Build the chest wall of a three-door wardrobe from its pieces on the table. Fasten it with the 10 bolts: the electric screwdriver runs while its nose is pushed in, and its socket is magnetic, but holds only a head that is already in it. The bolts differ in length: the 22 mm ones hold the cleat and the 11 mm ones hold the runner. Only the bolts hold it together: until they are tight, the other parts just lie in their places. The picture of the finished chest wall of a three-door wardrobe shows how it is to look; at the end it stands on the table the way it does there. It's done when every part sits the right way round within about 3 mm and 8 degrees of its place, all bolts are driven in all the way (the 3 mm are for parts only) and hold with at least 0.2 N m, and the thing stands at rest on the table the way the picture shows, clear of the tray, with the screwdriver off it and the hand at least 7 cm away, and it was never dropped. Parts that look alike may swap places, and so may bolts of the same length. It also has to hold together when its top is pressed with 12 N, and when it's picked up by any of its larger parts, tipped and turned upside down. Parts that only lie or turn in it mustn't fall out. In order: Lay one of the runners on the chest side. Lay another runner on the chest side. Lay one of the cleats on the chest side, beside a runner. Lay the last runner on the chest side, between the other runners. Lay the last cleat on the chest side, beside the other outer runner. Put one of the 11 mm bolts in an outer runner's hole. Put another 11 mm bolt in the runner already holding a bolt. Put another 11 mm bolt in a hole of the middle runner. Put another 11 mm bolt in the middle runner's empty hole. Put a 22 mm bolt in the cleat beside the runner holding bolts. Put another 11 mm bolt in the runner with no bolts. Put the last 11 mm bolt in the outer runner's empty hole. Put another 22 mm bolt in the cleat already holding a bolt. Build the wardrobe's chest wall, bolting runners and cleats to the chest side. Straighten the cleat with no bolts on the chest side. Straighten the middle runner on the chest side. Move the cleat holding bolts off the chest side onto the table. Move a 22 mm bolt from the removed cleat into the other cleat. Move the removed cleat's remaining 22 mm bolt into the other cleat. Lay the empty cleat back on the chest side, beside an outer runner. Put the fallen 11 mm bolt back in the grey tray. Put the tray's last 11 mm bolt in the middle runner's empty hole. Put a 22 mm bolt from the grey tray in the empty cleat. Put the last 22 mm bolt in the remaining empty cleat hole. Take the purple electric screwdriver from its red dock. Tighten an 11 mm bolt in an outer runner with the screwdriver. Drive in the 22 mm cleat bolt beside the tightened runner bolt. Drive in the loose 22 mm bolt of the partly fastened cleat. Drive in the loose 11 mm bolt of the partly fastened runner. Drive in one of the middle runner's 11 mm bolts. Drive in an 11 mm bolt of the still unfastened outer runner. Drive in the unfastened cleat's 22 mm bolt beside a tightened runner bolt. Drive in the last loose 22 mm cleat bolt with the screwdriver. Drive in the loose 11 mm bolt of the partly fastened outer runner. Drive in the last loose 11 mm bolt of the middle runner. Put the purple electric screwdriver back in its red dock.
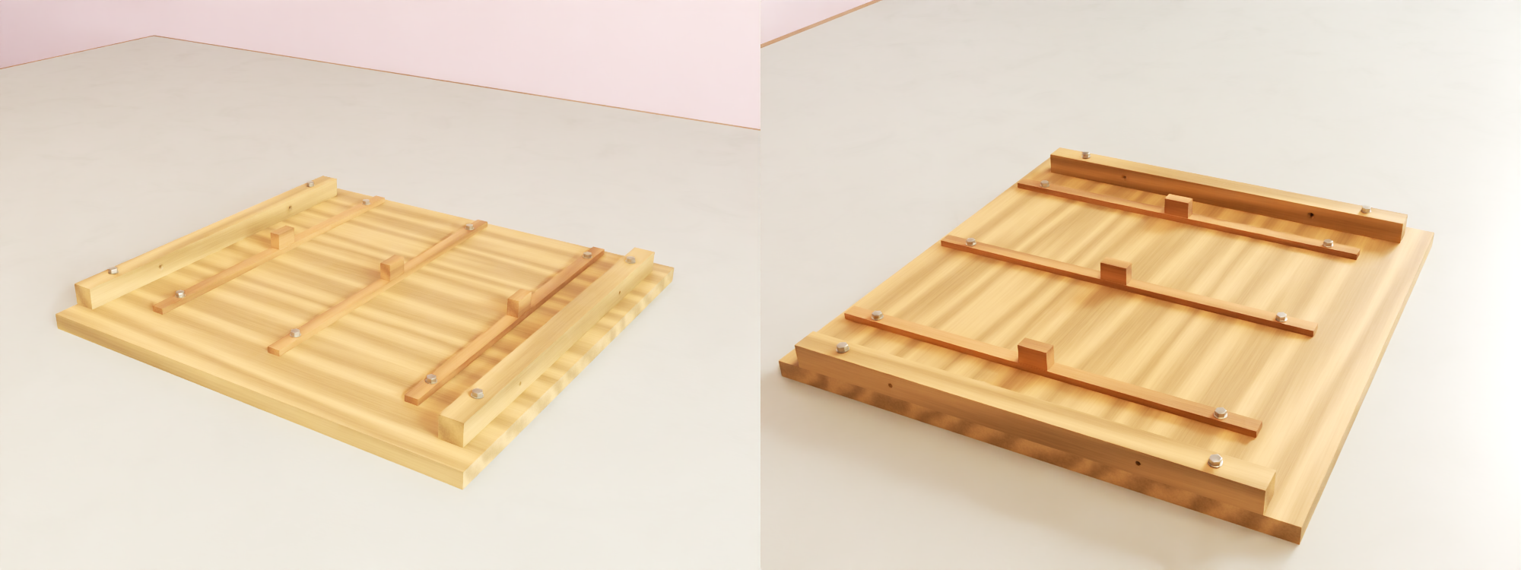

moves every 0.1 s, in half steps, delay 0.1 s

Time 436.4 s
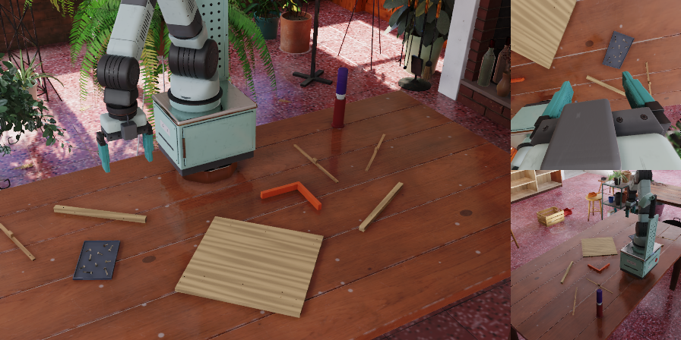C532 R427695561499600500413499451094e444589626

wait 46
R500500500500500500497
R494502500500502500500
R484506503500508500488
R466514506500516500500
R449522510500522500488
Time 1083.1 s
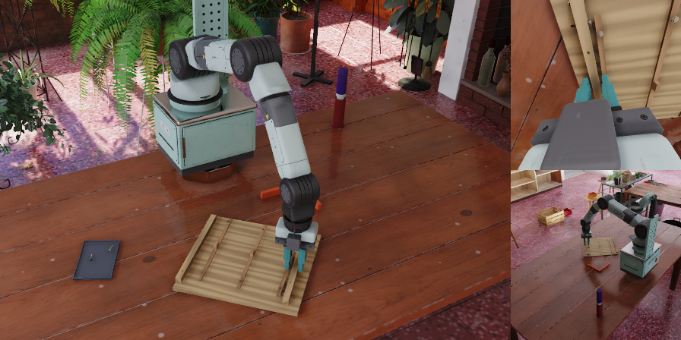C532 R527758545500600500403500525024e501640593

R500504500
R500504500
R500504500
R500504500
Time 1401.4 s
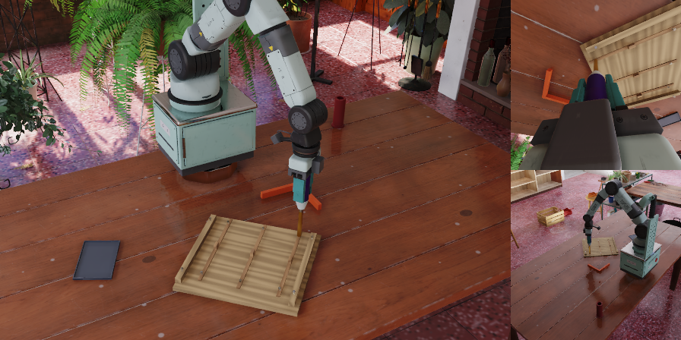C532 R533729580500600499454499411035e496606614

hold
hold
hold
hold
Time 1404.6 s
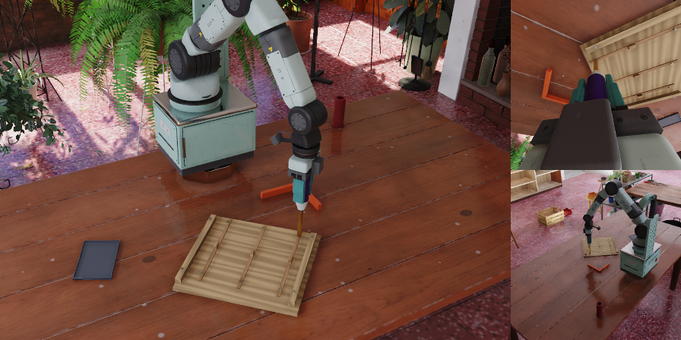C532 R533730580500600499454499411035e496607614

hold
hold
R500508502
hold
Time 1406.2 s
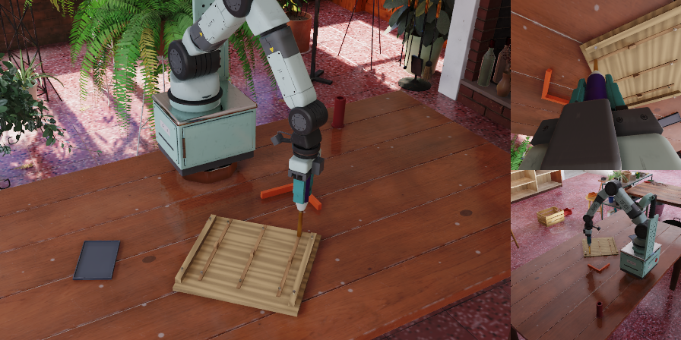C532 R533730580499600499454499411035e496607614

hold
hold
hold
hold
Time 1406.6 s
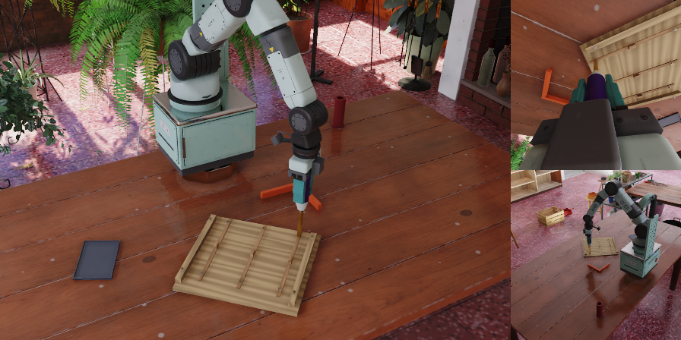C532 R533730580499600499454499411035e496607614

hold
hold
hold
R498506500
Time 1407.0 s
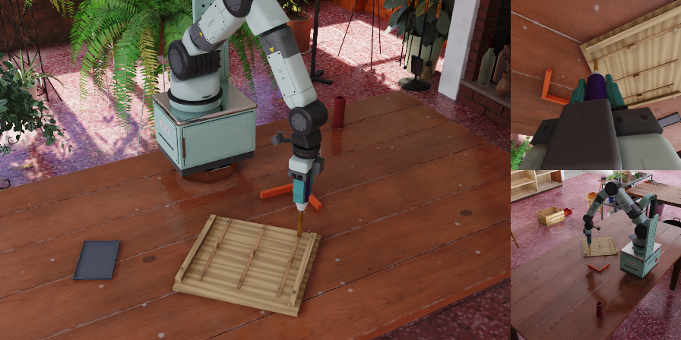C532 R533730580499600499454499411035e496607614

R498502500
R496500500
hold
hold
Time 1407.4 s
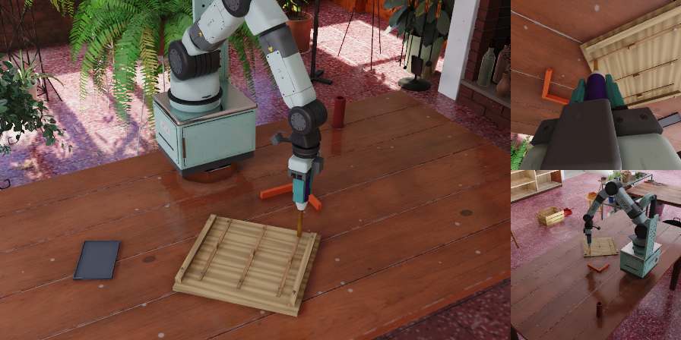C532 R533729580500600499454499411035e496606614

hold
hold
hold
hold
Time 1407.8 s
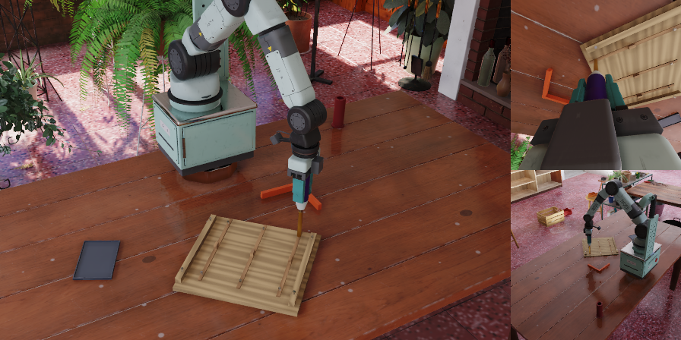C532 R533729580500600499454499411035e495606614

hold
hold
hold
hold
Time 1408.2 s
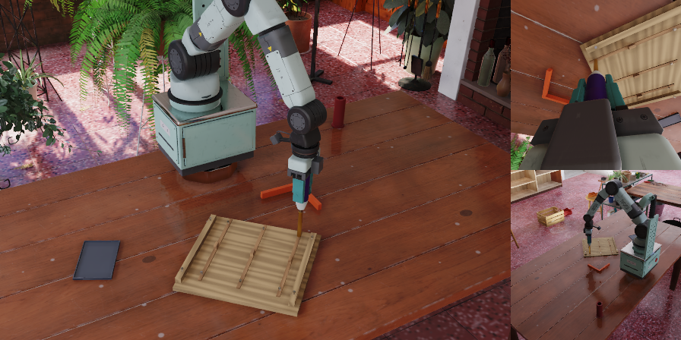C532 R533729580500600499454499411035e495606614

hold
hold
hold
hold
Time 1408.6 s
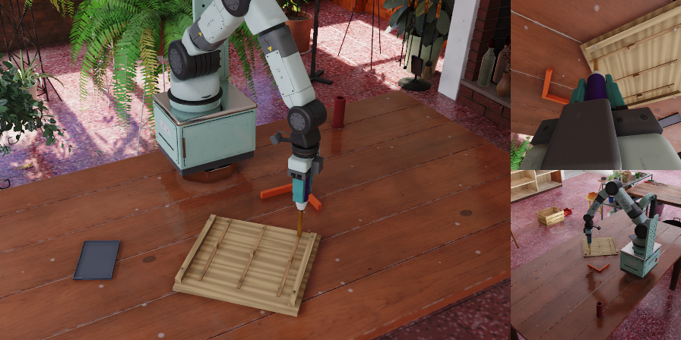C532 R533729580500600499454499411035e495606614

hold
hold
hold
hold
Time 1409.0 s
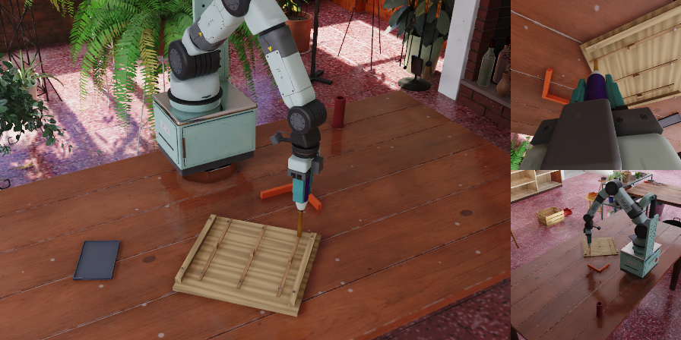C532 R533729580500600499454499411035e495606614

hold
hold
hold
hold
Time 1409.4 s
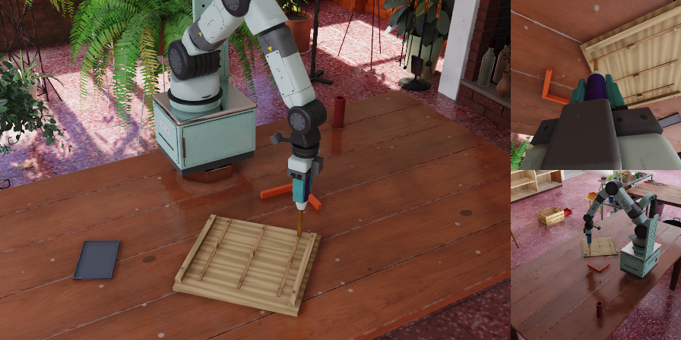C532 R533729580500600499454499411035e495606614

hold
hold
hold
hold
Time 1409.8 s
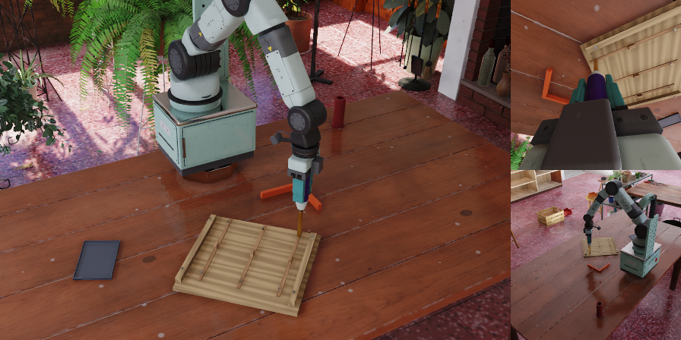C532 R533729580500600499454499411035e495606614

hold
hold
hold
hold
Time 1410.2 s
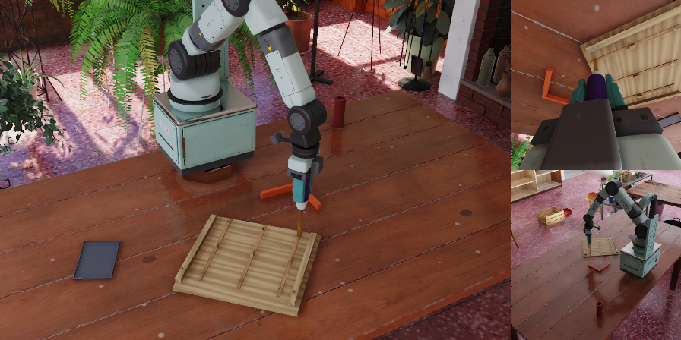C532 R533729580500600499454499411035e495606614

hold
hold
hold
hold
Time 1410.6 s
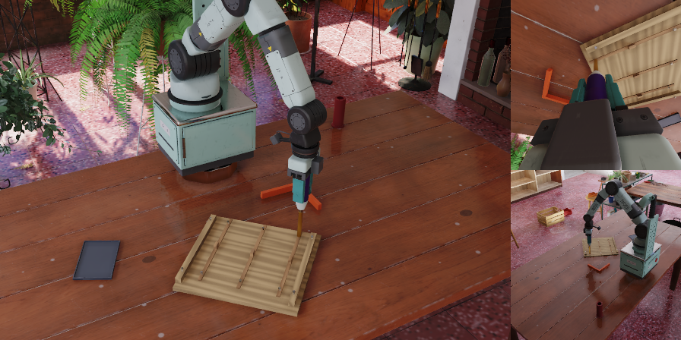C532 R533729580500600499454499411035e495606614

hold
hold
R498502500
R498500500
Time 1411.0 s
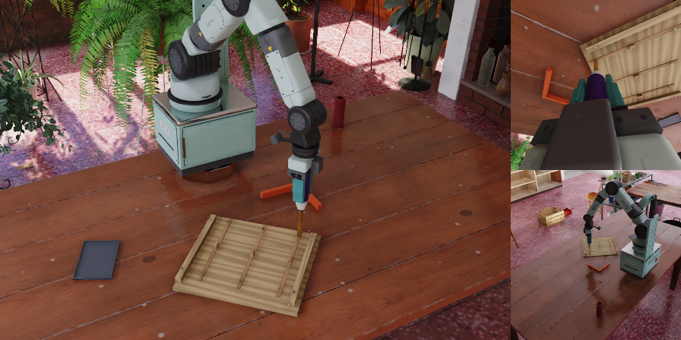C532 R533729580500600499454499411035e495606614

R498500500
R498500500
hold
hold
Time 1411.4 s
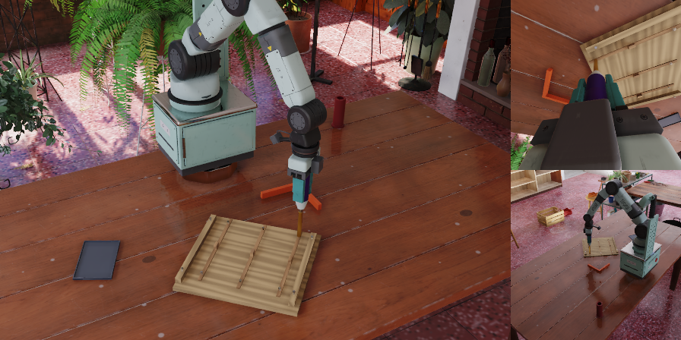C532 R533729580500600499454500411035e495606614

hold
hold
hold
hold
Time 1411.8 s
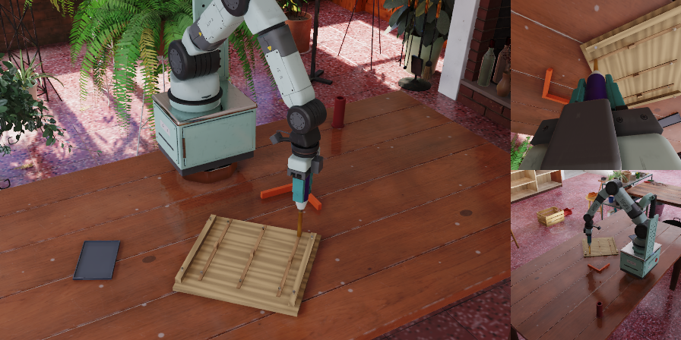C532 R533729580500600499454500411035e495606614

hold
hold
hold
hold
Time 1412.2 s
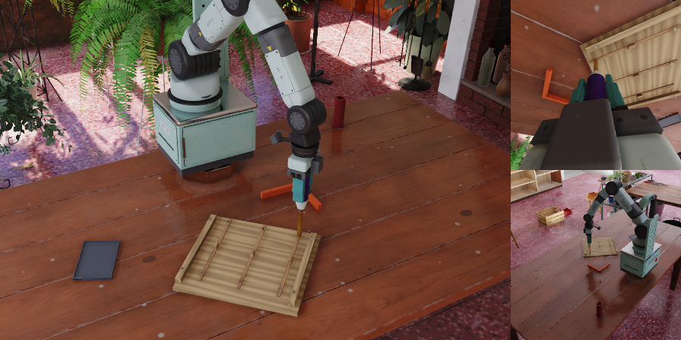C532 R533729580501600499454500411035e495606614

R500506500
R500510500
hold
hold
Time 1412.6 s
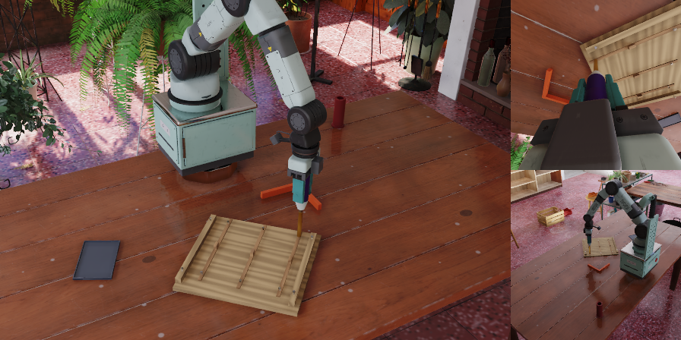C532 R533729580500600499454500411035e495606614

hold
R498506502
hold
R498508500
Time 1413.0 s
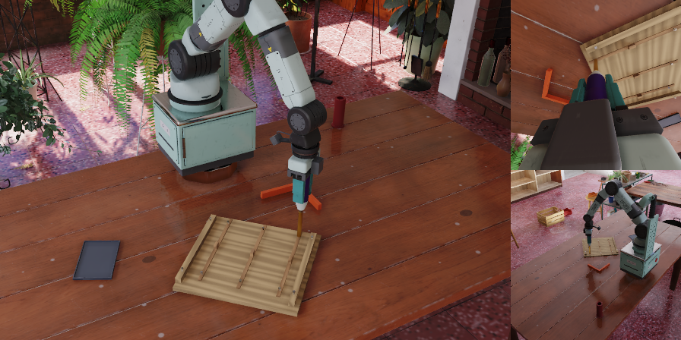C532 R533730580500600499454500411035e495606614

hold
hold
hold
hold
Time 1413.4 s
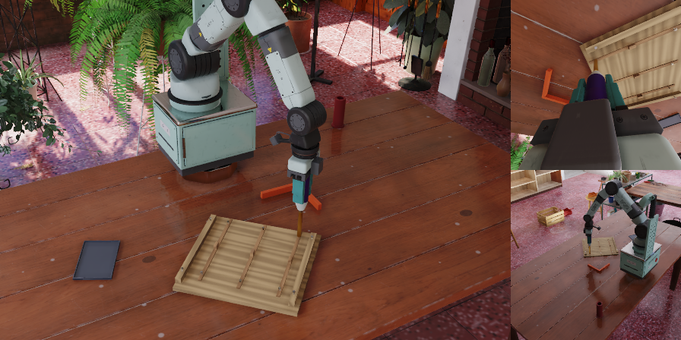C532 R533730580500600500454500411035e495607614

hold
hold
hold
hold
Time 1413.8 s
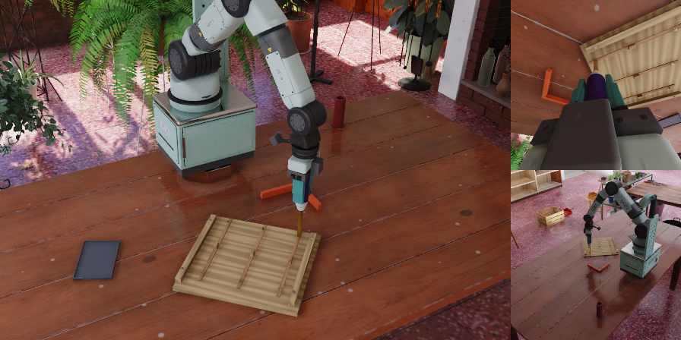C532 R533730580500600500454500411035e495607614

hold
hold
R500500500
R500496500
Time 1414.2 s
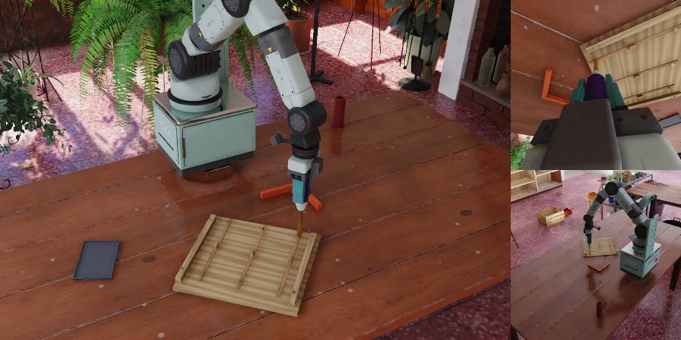C532 R533730580500600500454500411035e495607614

R500498502500498502500
R500502502500496500500
R500502502500496500500
R500502502500496500500
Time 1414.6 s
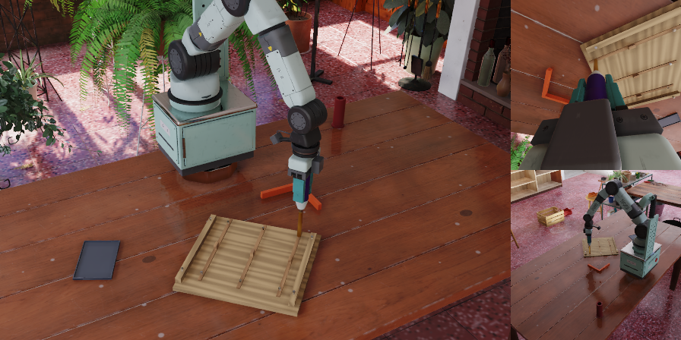C532 R533729580500600499455499411035e495606614

hold
hold
hold
hold
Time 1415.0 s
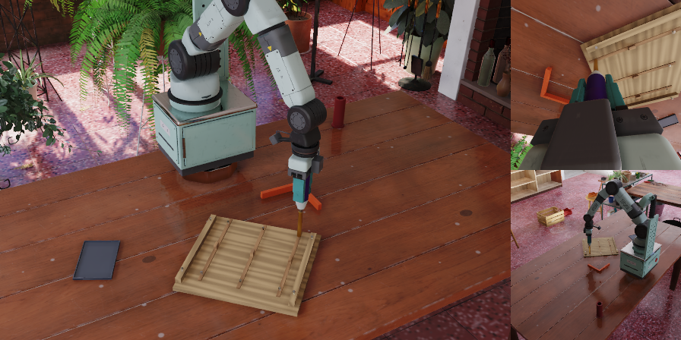C532 R533729580500600499457499410035e495606614

hold
hold
hold
hold
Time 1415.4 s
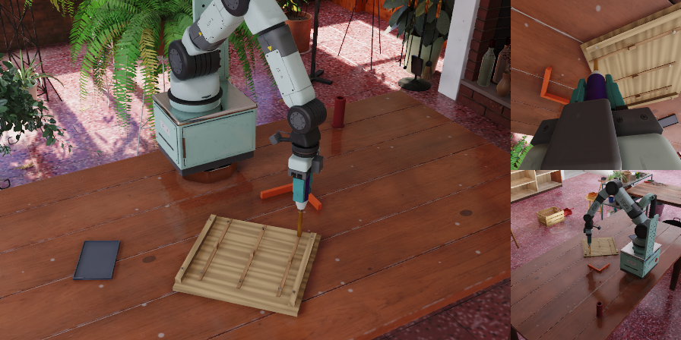C532 R533729580500600499457499410035e495606614

hold
hold
hold
hold
hold
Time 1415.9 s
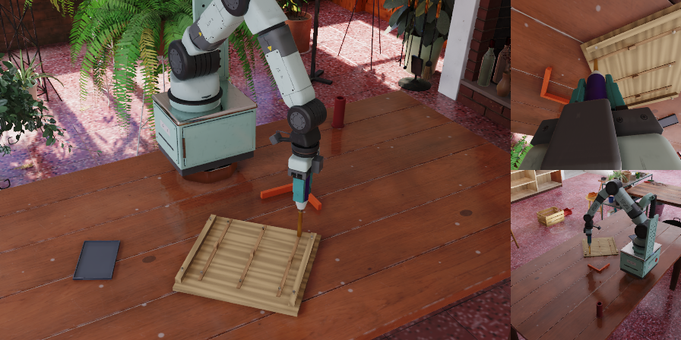C532 R533729580500600499457499410035e495606614

hold
hold
hold
hold
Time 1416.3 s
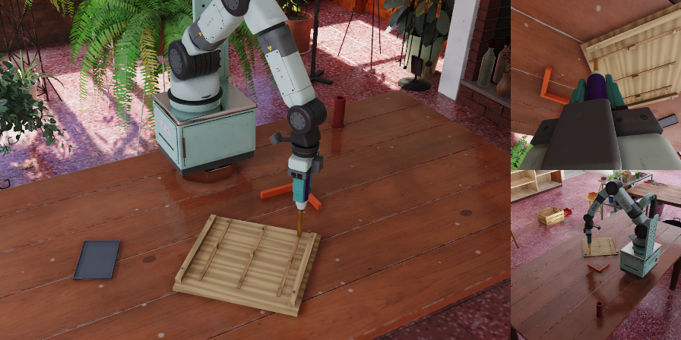C532 R533729580500600499457499410035e495606614

hold
hold
hold
hold
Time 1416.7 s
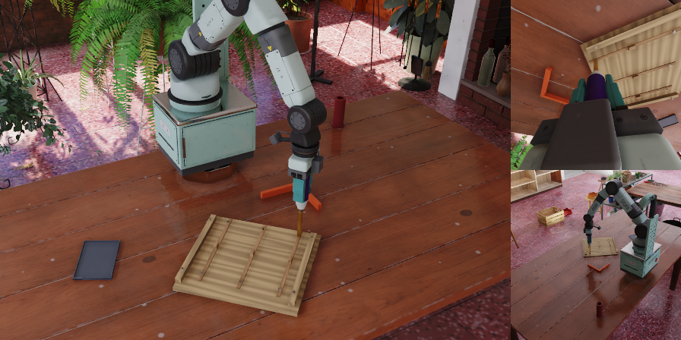C532 R533729580500600499457499410035e495606614

hold
hold
hold
hold
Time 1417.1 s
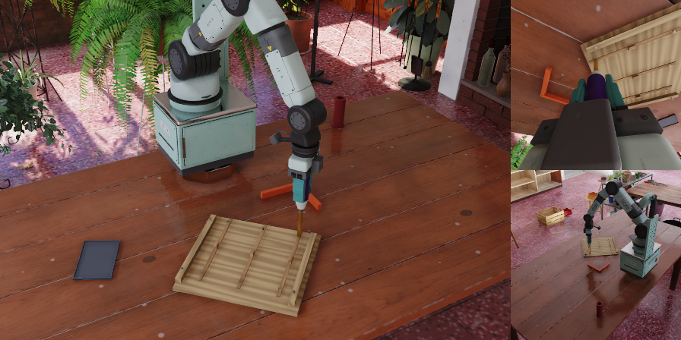C532 R533729580500600499457499410035e495606614

hold
hold
hold
hold
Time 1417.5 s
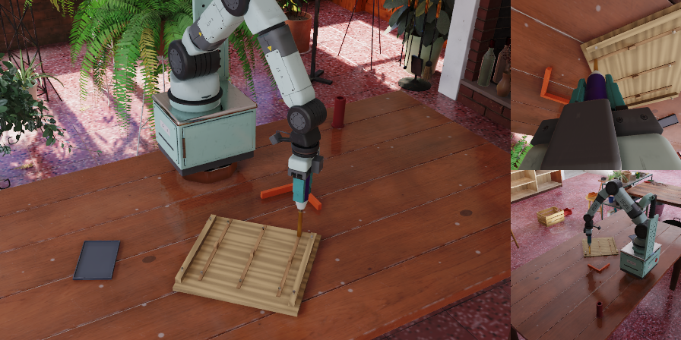C532 R533729580500600499457499410035e495606614

hold
hold
hold
hold
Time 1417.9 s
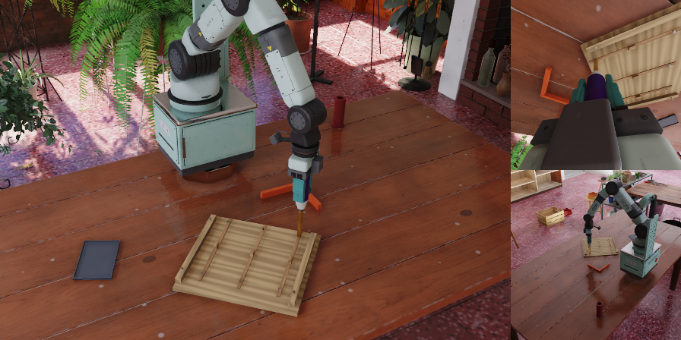C532 R533729580500600499457499410035e495606614

hold
hold
hold
R500498502
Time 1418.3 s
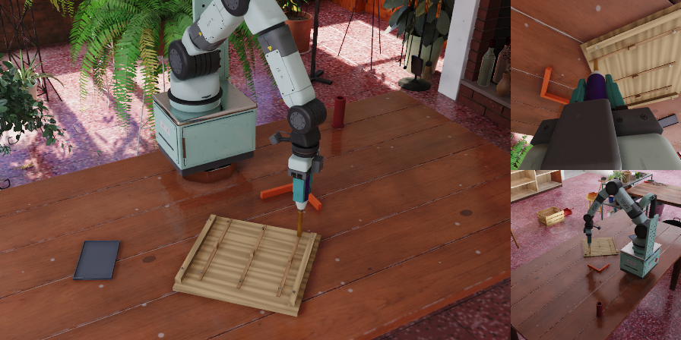C532 R533729580500600499457499410035e495606614

R500482500502498502500
R500468498502496502500
R500470498
hold
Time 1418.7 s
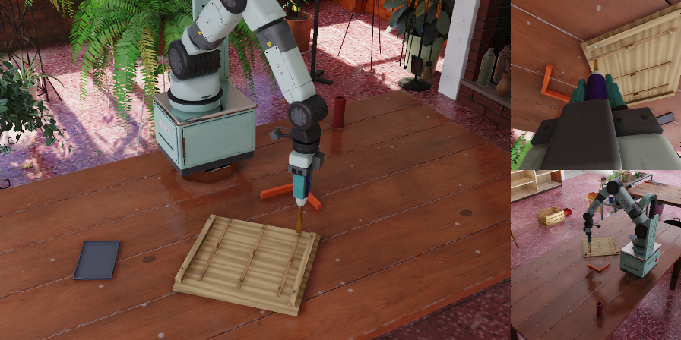C532 R533725580500600500458499409035e494605615

hold
hold
hold
hold
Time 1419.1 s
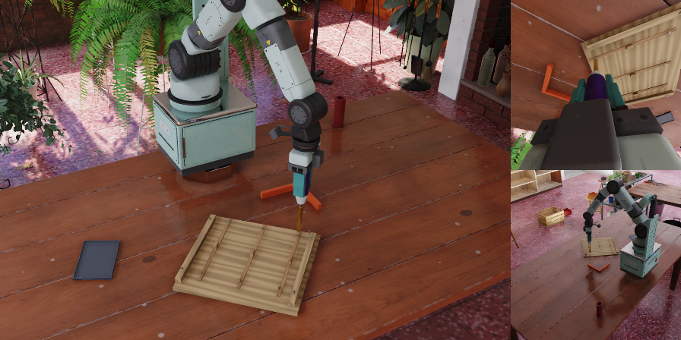C532 R533725580500600500458500409035e493604615

hold
hold
hold
hold
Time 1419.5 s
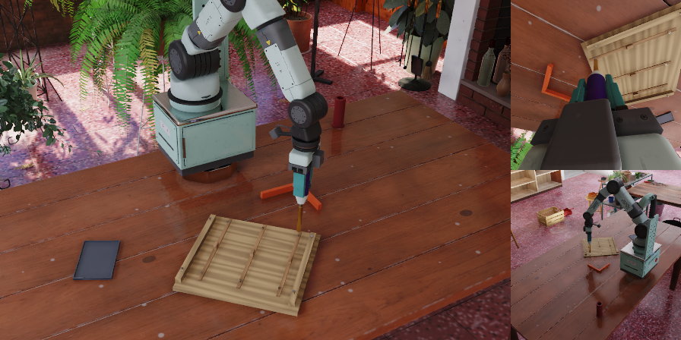C532 R533725580500600500458500409035e493604615

hold
hold
hold
hold
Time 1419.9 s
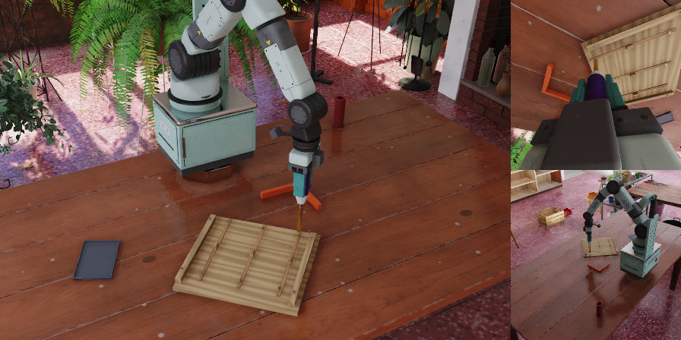C532 R533725580500600500458500409035e493604615

hold
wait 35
R502496498
R504488496
R509478491
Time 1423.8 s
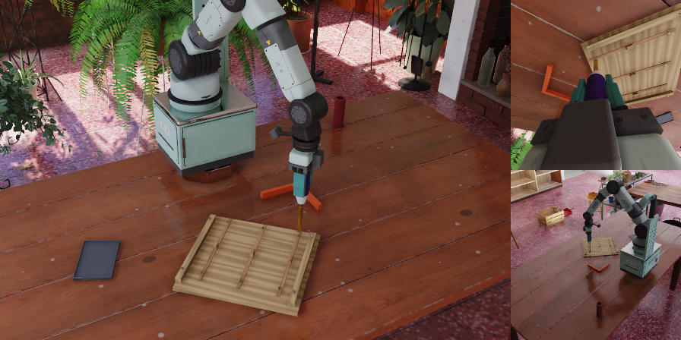C532 R533724579500600500458500409035e493604615

R523466482500502500500
R534464474500504500500
R544480467500506500500
R544500467500508500500
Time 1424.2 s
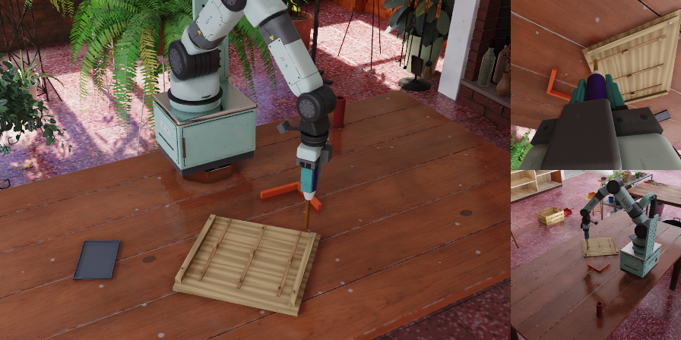C532 R538718575499600500457500410035e494604616

R534508476
R525504484
R512502493
R504500498
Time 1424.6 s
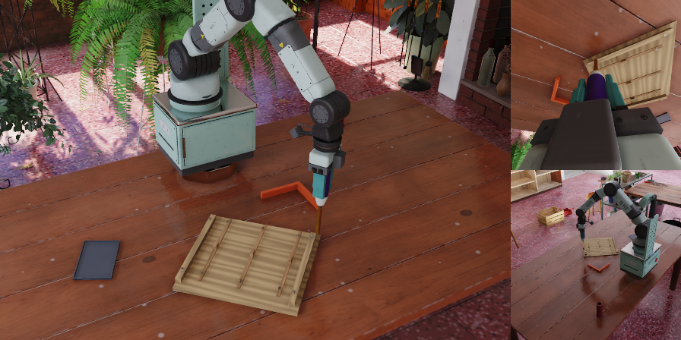C532 R545720571499600500454500411035e498609613

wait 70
R498498502
R493500509
R485504513
R481510513
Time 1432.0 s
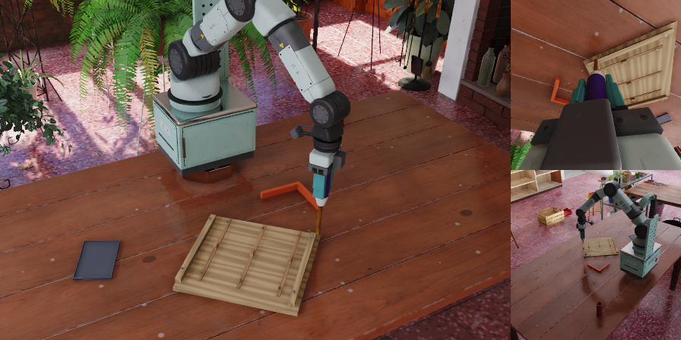C532 R544720571499600500454500411035e498609613

R483512513
R491506509
R496500502
hold
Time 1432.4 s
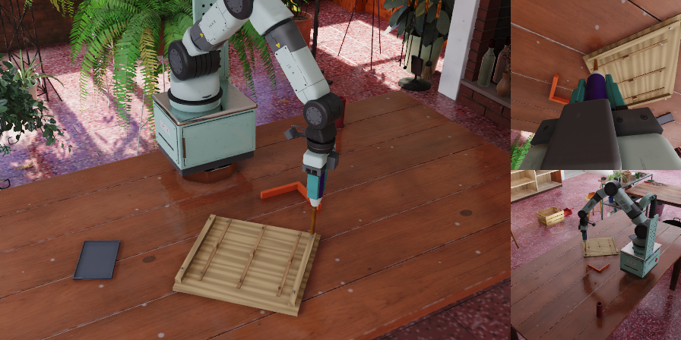C532 R541722574500600500454500411035e497607614

hold
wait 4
R500502500
R500506500
R500508500
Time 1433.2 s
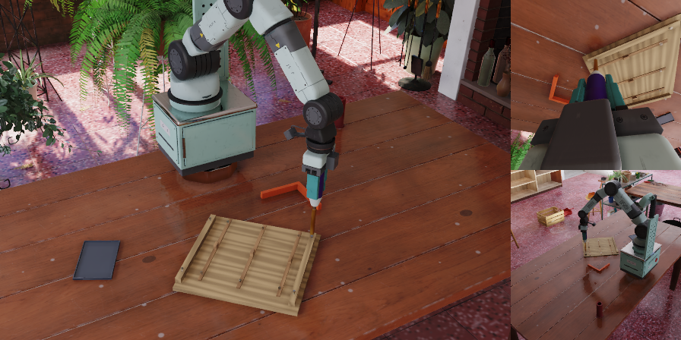C532 R541722574500600500454500411035e497608614

R500508500
R500510500
R500510500
R498510502
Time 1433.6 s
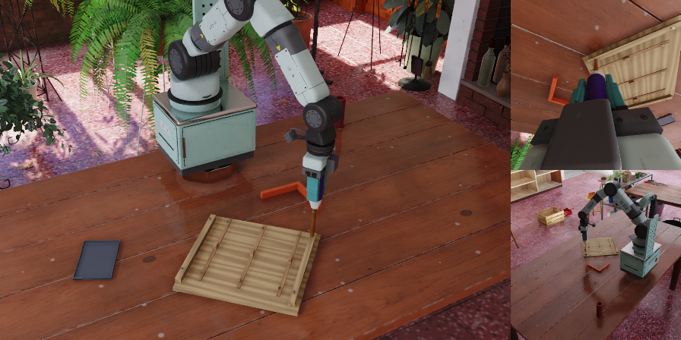C532 R541724574500600500454500411035e498608613

R498508502
hold
hold
R500508500
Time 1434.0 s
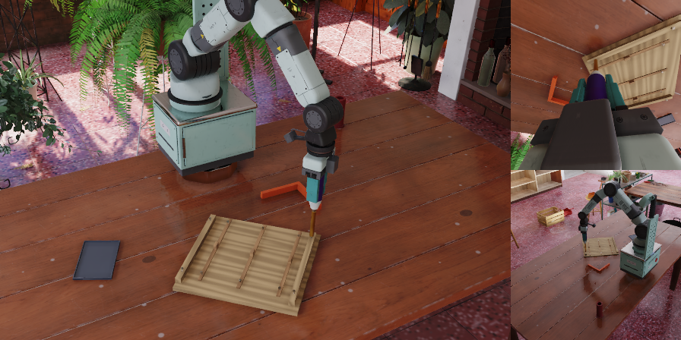C532 R541725574499600500454500411035e498609613

R500506500500500500500
R498508500
hold
hold
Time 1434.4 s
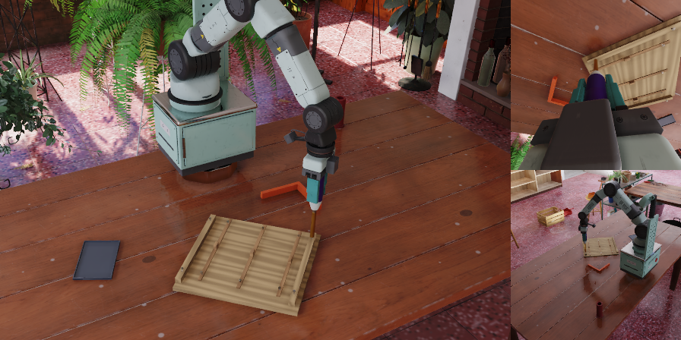C532 R541725574500600500454499411035e498609613

hold
R500508502
hold
hold
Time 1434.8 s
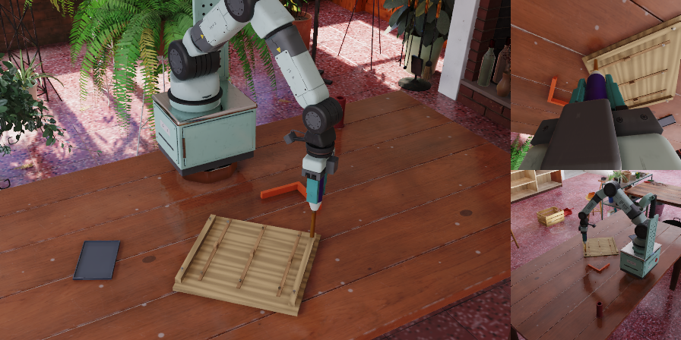C532 R541725574500600500454499411035e498609613

R498506500
hold
hold
hold
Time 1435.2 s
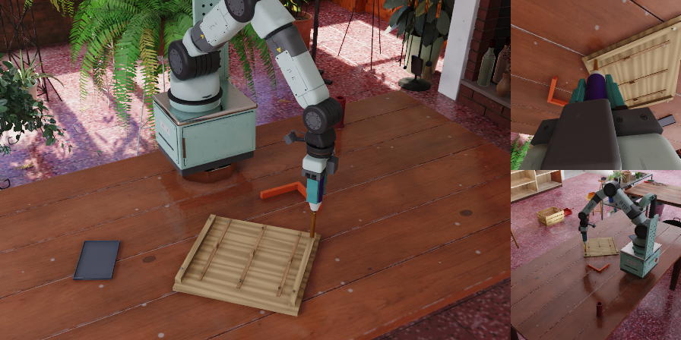C532 R541726574500600499454499411035e498609613

hold
hold
hold
hold
